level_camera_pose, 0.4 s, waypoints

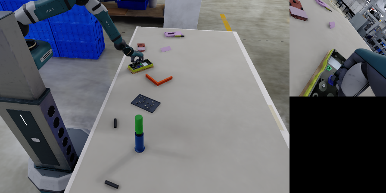R -45 761 1212, 8 100 4, 89 -9 45, 0, tips 21 44 80, 17 48 125, 7 44 74. Base. Camera 1551, 0 66 75, 100 0 0
R489690553508600504589491545000t500500500i500500500m500500500 B500500500

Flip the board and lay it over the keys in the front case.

R490679551500600500590500543001t500499501
